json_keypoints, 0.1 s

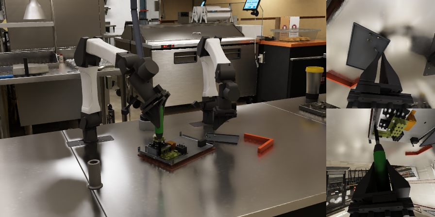R 401 -117 911, 42 48 -77, -75 66 1, 30. L 237 221 798, 1 0 -100, -89 45 -1, 9. Camera 1538 -589 1307, -89 38 -26, 40 92 -2
{"right": {"points": [351.3, -174.6, 1003.4, 420.1, -133.3, 910.6, 382.4, -99.9, 911.2]}, "left": {"points": [236.4, 221.8, 918.1, 224.5, 227.8, 797.9, 250.2, 214.8, 798.2]}}

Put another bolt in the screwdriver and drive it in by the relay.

{"right": {"points": [351.6, -174.5, 1003.6, 416.3, -129.9, 910.7, 386.2, -103.2, 911.2]}, "left": {"points": [245.1, 225.4, 915.4, 231.0, 227.9, 795.4, 259.3, 222.2, 795.4]}}
